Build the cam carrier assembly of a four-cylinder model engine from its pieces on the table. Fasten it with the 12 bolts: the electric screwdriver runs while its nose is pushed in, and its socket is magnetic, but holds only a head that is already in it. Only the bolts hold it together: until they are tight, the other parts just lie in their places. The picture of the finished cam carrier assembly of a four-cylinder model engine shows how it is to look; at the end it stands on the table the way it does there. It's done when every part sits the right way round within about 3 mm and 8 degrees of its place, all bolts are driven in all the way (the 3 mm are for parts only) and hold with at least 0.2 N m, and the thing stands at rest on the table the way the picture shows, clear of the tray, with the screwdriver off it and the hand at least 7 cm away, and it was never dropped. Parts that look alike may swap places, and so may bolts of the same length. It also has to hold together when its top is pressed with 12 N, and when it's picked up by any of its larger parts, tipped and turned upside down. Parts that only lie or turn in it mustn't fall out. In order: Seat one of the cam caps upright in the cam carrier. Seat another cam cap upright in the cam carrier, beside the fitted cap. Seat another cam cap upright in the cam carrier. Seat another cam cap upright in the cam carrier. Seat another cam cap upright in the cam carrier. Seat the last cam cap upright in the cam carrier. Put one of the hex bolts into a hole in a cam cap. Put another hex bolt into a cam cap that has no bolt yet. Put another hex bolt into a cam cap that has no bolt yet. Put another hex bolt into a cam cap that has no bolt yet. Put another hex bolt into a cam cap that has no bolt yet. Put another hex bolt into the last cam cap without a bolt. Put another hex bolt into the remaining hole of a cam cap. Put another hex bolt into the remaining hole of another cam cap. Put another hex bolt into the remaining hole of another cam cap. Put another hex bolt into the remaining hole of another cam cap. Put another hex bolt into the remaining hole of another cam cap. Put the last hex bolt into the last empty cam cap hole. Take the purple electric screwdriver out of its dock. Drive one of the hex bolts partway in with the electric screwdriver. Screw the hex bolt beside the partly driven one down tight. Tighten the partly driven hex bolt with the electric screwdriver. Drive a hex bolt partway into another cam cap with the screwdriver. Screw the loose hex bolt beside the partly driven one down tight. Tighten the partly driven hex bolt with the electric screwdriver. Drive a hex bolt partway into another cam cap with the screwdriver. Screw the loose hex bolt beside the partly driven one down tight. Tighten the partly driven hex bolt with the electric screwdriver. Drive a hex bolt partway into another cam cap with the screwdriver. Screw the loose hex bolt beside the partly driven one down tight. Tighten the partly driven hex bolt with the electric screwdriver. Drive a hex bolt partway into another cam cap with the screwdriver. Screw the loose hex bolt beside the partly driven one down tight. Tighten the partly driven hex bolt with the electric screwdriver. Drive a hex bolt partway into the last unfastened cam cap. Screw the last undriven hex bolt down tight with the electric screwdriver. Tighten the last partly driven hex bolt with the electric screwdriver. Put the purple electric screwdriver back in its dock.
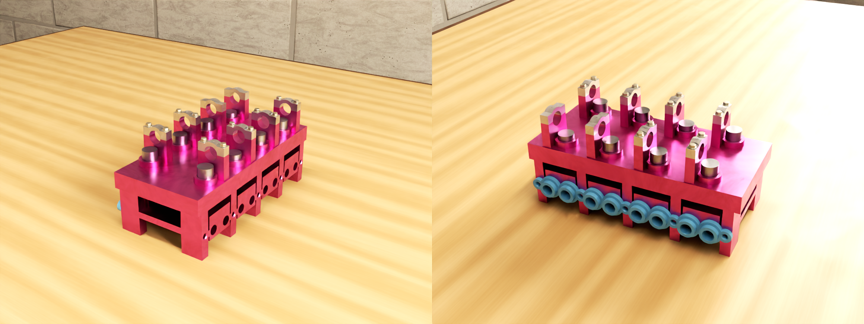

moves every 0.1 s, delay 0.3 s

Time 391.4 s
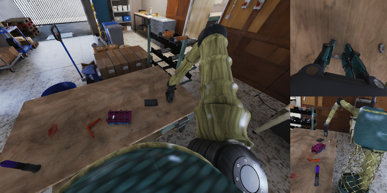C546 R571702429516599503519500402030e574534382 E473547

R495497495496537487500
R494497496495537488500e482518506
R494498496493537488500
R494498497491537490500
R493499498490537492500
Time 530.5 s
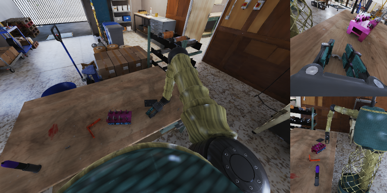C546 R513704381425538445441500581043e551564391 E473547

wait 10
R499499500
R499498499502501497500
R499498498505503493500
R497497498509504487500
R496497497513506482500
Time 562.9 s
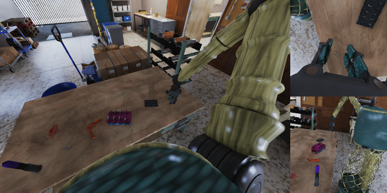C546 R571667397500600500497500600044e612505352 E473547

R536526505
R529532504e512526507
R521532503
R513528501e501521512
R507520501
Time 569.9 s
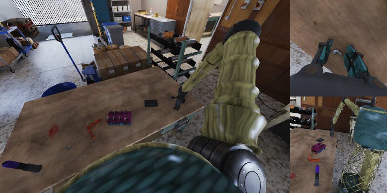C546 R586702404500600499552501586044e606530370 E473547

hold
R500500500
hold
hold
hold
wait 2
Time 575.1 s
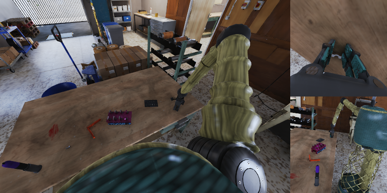C546 R587708405500600500550500587033e603535373 E473547

hold
hold
hold
hold
R499499500
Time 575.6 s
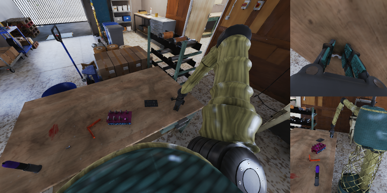C546 R587708405500600500550500587030e603535373 E473547

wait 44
R499498499501500501500
R497496498502500502500
R492494497505498505500
R485493495510496509500
R478492490514495516500
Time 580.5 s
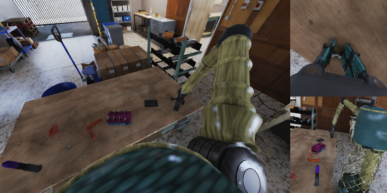C546 R586707404498600501550500586030e603534373 E473547

R472491488517493522500
R471492488517492526500e553515477
R473495489515493527500e557525476
R474497489512493529500e548533481
R472498489510492531500e539541486
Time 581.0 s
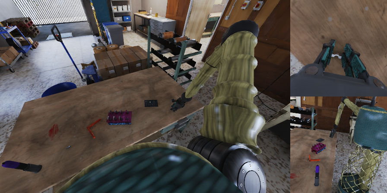C546 R575703400467591523542492590030e611533368 E473547

R471498489508491533500
R476499489506491531500
R482499491504492527500e521547493
R488500494503494519500
R494500497502496512500
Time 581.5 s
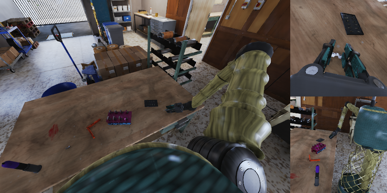C546 R559702395422555528532497595030e629553362 E473547

R497500499
hold
hold
hold
hold
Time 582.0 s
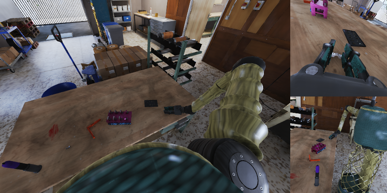C546 R556702393411538524526500597030e633564361 E473547

hold
hold
R499501499
R500503499
R500504500
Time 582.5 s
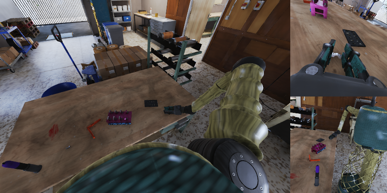C546 R556702393411538524526500596030e633564361 E473547

R500503500
R499502500
R499501500
R499501499
R500501499
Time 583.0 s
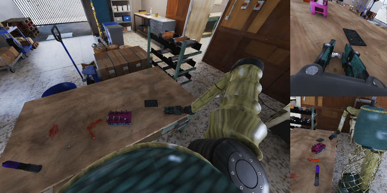C546 R556704393411538524526500596030e632566361 E473547

R500501500
R500501500
R499501499
R499501499
R500499499
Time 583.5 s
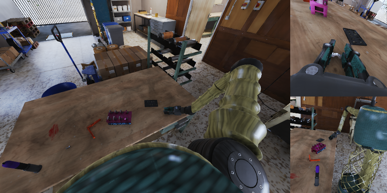C546 R556705393411538524526500596030e632566361 E473547

hold
R499499500
R499500500
hold
hold
hold
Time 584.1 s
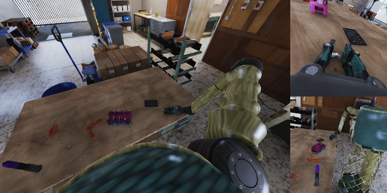C546 R556705393411538525526500596030e632566361 E473547

hold
hold
R499499499500500500514
hold
hold
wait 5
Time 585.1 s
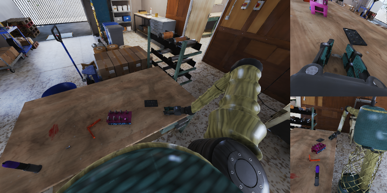C546 R556705393411538524526500596043e632566361 E473547

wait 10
R500500500499500499500
R500499500498500497500
R499498500498500492500
R499497500496500485500
R499496499494499479500
R498496500493499472500
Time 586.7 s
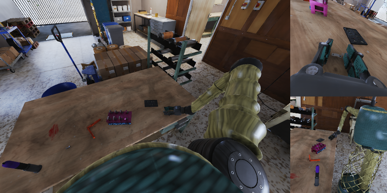C546 R556705393412541524526501596044e631563362 E473547

R499497500492500467500e451446520
R500498499491500464500
R501500498491499465500
R501502498492500472500
R502502498494500479500
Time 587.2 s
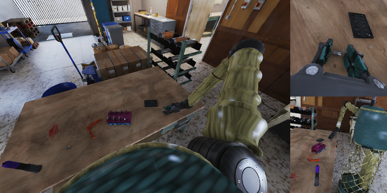C547 R556704393440579516526500596044e611539369 E473547

R503504499495500482500e437486519
R502504499495500482500
R500505498495500482500
R499504498496499484500
R500504498498499489500
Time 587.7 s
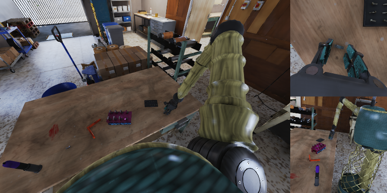C546 R558705393480598505526500596044e581529379 E473547

R501503499499500494500
R501503500
R500502500500500500489
R499500499500500500500
hold
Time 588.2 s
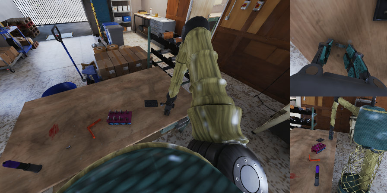C546 R559707392500600500526500597044e559530383 E473547

hold
R500500500500500500494
hold
hold
hold
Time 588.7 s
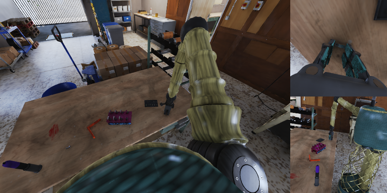C546 R559708392500600500526500597030e559530383 E473547

hold
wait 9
R500499500
R500497500
R498493499
R493490498500499500500
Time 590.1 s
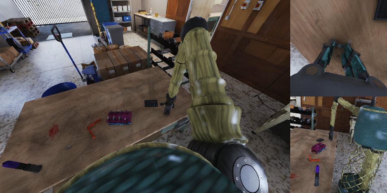C546 R559708392500600500526500597030e560530383 E473547

R486487496
R477485494500498500500
R469485491500497500500
R460485488500497500500
R454486486500496500500
